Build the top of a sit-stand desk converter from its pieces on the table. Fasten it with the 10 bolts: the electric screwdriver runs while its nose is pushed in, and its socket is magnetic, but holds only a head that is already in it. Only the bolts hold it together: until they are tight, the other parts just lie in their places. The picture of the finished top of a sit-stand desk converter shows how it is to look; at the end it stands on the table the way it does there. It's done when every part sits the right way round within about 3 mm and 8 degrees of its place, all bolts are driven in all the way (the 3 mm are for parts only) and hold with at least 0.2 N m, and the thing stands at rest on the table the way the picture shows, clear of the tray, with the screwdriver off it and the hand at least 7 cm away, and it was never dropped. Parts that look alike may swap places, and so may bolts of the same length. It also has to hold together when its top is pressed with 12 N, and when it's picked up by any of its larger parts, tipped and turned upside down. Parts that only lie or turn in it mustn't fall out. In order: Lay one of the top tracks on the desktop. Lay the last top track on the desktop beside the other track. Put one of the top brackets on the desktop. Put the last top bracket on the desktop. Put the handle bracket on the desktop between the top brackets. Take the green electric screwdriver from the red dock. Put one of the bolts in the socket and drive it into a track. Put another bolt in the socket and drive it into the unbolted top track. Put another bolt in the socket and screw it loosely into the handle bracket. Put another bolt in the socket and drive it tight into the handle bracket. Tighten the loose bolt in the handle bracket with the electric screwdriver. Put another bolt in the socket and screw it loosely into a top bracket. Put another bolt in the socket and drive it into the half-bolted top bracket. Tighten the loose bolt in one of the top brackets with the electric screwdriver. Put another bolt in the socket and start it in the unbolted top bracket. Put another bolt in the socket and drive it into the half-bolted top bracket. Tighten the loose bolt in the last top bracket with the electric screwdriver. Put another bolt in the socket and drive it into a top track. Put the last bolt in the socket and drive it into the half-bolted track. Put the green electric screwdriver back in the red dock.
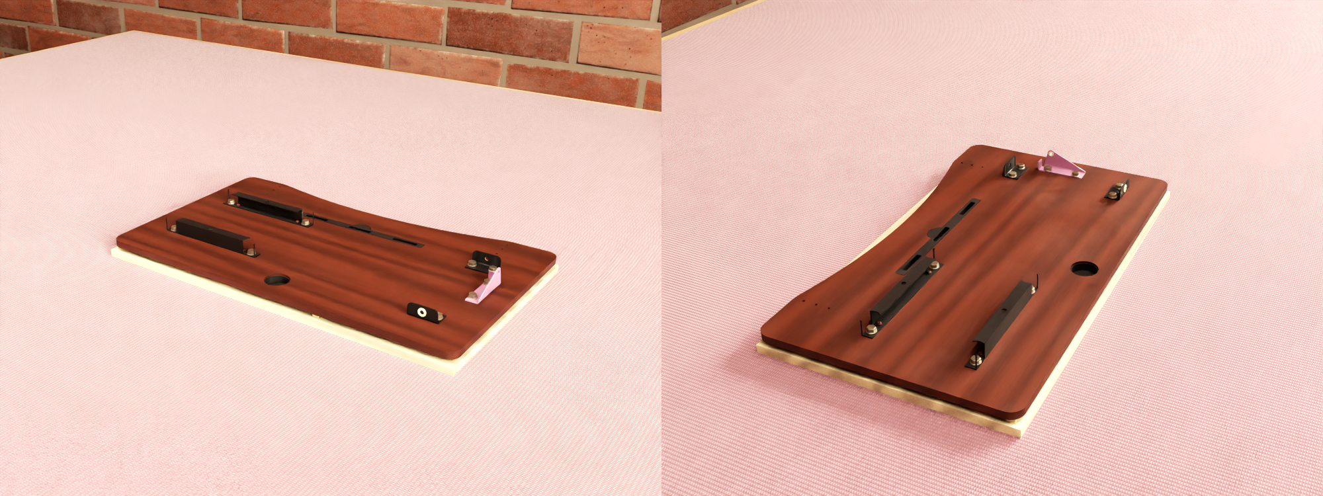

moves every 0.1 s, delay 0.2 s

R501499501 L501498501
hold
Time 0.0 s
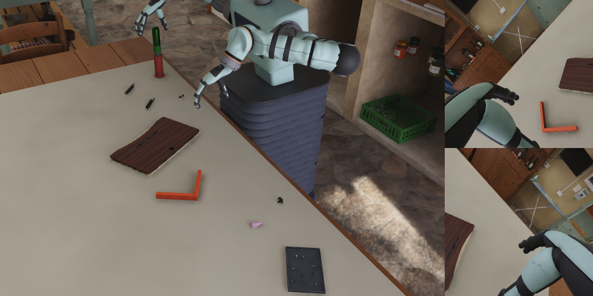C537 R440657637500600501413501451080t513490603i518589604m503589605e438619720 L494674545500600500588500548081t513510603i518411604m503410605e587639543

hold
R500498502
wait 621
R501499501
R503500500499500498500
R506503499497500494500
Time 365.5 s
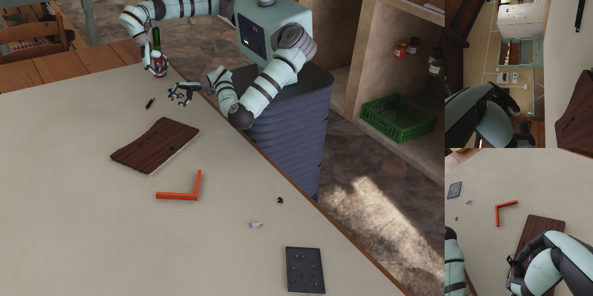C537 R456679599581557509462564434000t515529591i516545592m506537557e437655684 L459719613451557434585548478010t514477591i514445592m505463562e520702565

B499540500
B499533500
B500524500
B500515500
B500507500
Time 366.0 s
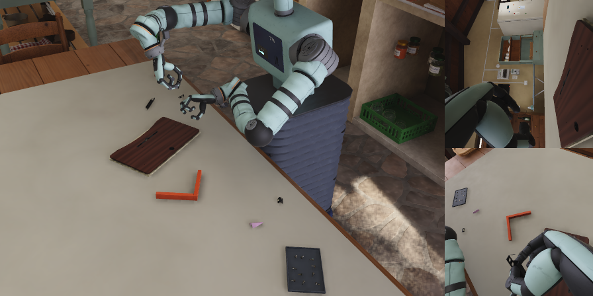C537 R468678578581557509462564434000t515529591i516545592m506537557e449655663 L471719591451557434585548478010t514477591i514445592m505463562e532702544

hold
hold
hold
hold
hold
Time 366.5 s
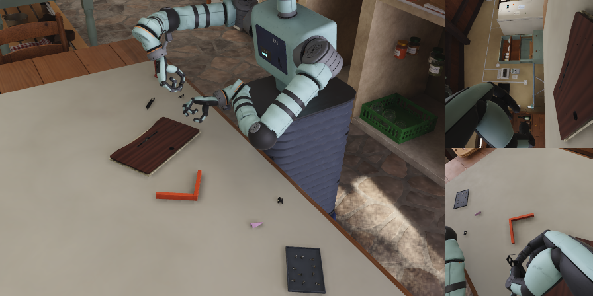C537 R470678575582557509462564434000t515529591i516545592m506537557e451655659 L473719588451557434585548478010t514477591i514445592m505463562e534702540

hold
hold
hold
hold
Ri501496498
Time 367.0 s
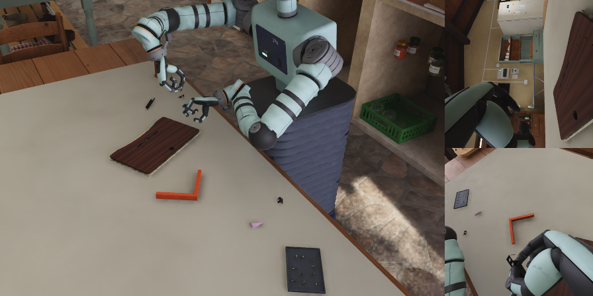C537 R470678575581557509462564434000t515529591i516545592m506537557e451655659 L473719588451557434585548478010t514477591i514445592m505463562e534702540

hold
hold
hold
hold
hold
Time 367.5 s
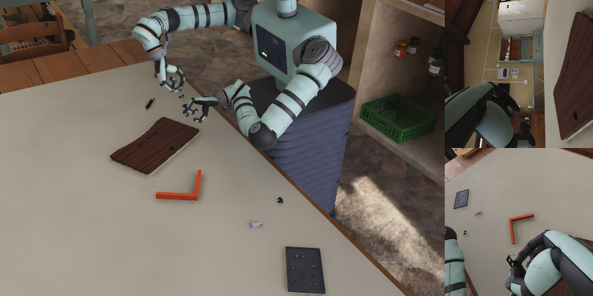C537 R470678575581557509462564434000t515529591i516545592m506537557e451655659 L473719588451557434585548478010t514477591i514445592m505463562e534702540

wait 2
R500501500498498502500 L500500496502500499500
R499505500494496504500 L499501490506501498500
R496511499489493507500 L497502481511502497500
R493517499485490510500 L495503472516503495500
R491522499481486514500 L494506464520504493500e517460457
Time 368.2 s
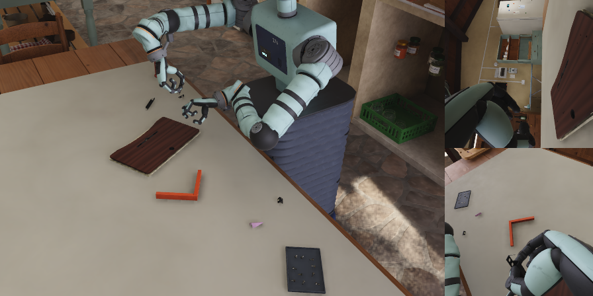C537 R469681575578561508462558428000t515529591i516545592m506537557e451657660 L473720585451562439586547480010t514477591i514445592m505463562e535701537

R489526498479483517500 L493508459524504492500
R488528498479481518500 L494507460524504492500
R488528498480480518500 L495506465521504493500
R488528499481478518500 L496504474515503495500
R487528499483477519500 L498502484510502497500e512484490
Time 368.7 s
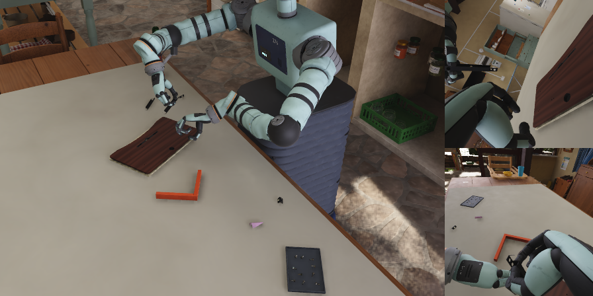C537 R462695573556583502478517404000t515529591i516544592m506537557e452674665 L469725566458586472591541492010t514477591i514445592m505463562e546681516

R488528499485477520500 L499500492506501499500
R489528499486476521500
R489528499488475521500
R489529498490475521500
R489530498493475522500
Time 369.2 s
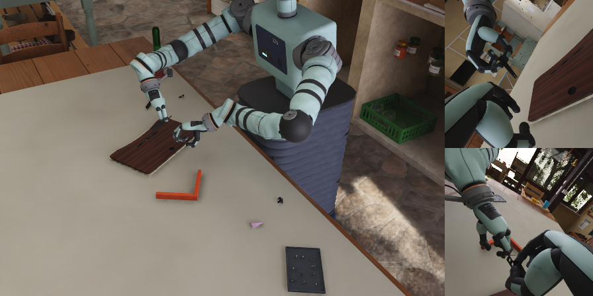C537 R453712571523597492523487404000t515529591i516544592m506537557e458689664 L468727560461591485592539495010t514477591i514445592m505463562e553674511

R489529498494475523500
R490528498496476522500
R491528499498478521500
R493525500499483517500
R495522500499488512500
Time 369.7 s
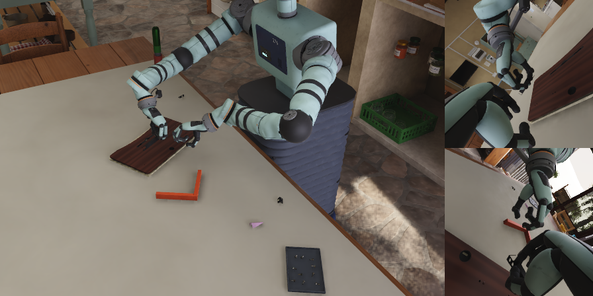C537 R446730569489598483569495428000t515529591i516544592m506537557e462694658 L468727560461591485592539495010t514477591i514445592m505463562e553674511

R497518500499493507500
R500514501500497503500
R501510501
R500506501
hold
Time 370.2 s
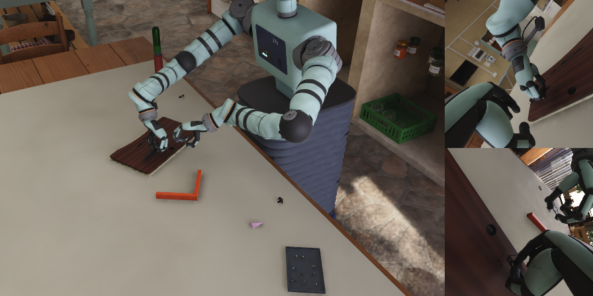C537 R443741568477595479580506440000t515529591i516544592m506537557e466696654 L468727560461591485592539495010t514477591i514445592m505463562e553674511

R501499501
hold
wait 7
Rt501503499
hold
hold
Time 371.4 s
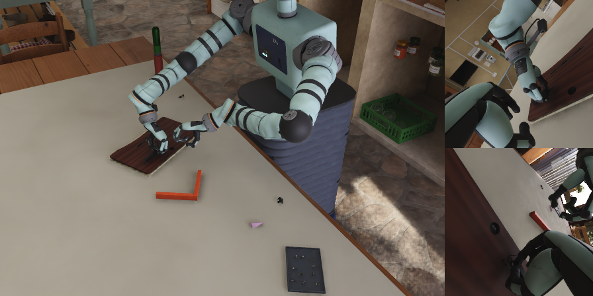C537 R443742568477595479580506440000t515529591i516544592m506537557e466697654 L468727560461591485592539495010t514477591i514445592m505463562e553674511

hold
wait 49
Rt500503499
hold
hold
hold
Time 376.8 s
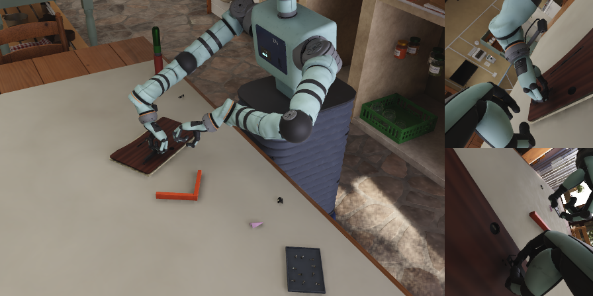C537 R443742568477595479580506440000t515529591i516544592m506537557e466697654 L468727560461591485592539495010t514477591i514445592m505463562e553674511

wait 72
Rt501504498
hold
hold
Ri500497498
hold
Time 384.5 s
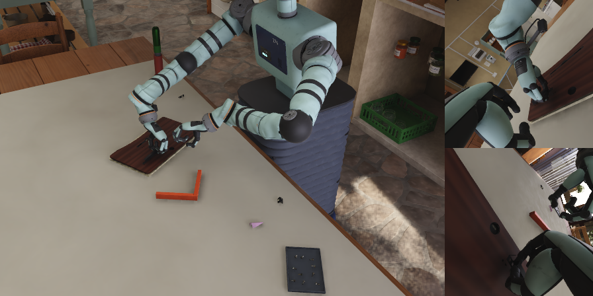C537 R443742568477595479580506440000t515529591i516544592m506537557e466697654 L468727560461591485592539495010t514477591i514445592m505463562e553674511

hold
hold
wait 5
Rt500503499
hold
hold
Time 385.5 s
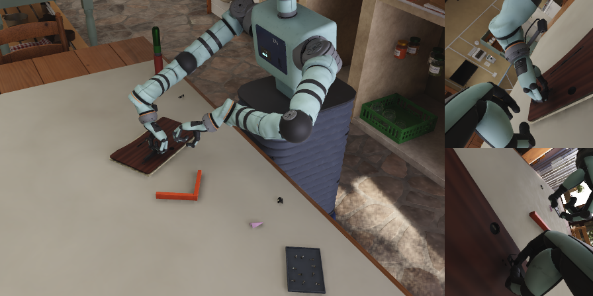C537 R443742568477595479580506440000t515529591i516544592m506537557e466697654 L468727560461591485592539495010t514477591i514445592m505463562e553674511

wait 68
Rt500504498
hold
hold
hold
hold
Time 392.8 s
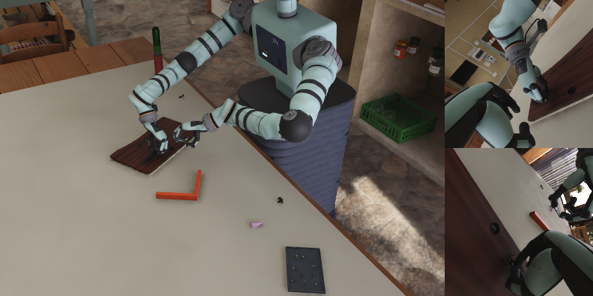C537 R443742568477595479580506440000t515529591i516544592m506537557e466697654 L468727560461591485592539495010t514477591i514445592m505463562e553674511

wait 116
Rt500503499
hold
hold
hold
hold
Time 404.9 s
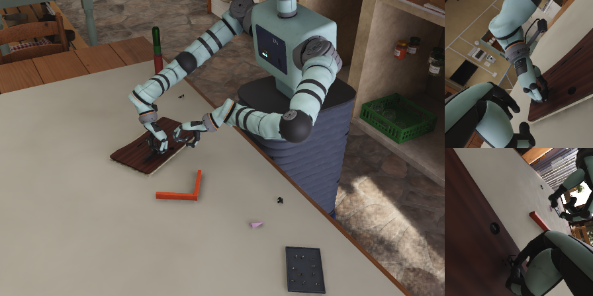C537 R443742568477595479580506440000t515529591i516544592m506537557e466697654 L468727560461591485592539495010t514477591i514445592m505463562e553674511

R501498501499500501500
R501501502496498503500
R502504503493497506500
R501502502494498505500
hold
hold
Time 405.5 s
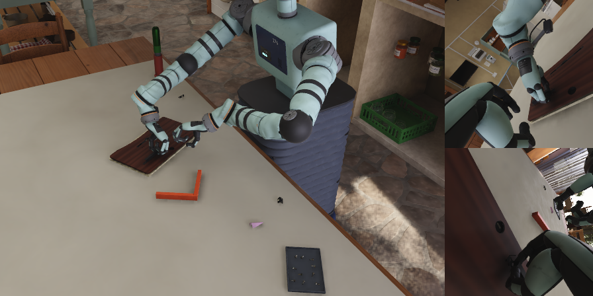C537 R444744569473592472581507442000t515529591i516544592m506537557e467700657 L468727560461591485592539495010t514477591i514445592m505463562e553674511

R501499501
hold
hold
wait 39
R501498501500501499500
R501498501502502499500
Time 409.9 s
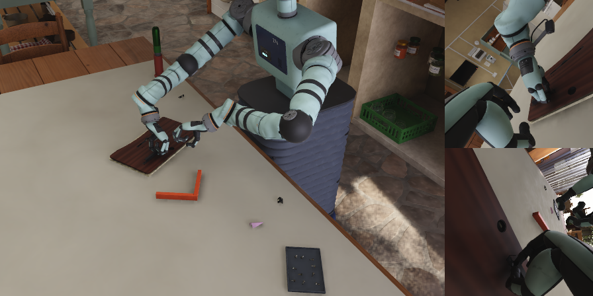C537 R443744568472592471581506442000t515529591i516544592m506537557e467701658 L468727560461591485592539495010t514477591i514445592m505463562e553674511

R501498501504501498500
R501498501505500497500
R501498500503500498500
hold
hold
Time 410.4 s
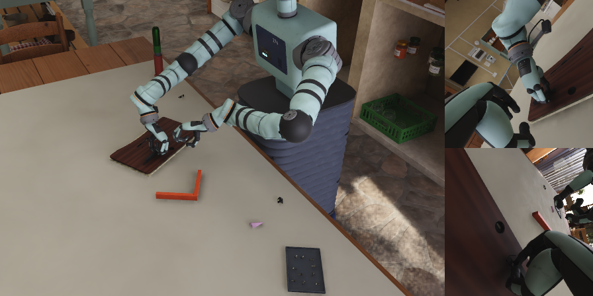C537 R443744569475594477580507441000t515529591i516544592m506537557e467699655 L468727560461591485592539495010t514477591i514445592m505463562e553674511

hold
R500499502
hold
R501498501
hold
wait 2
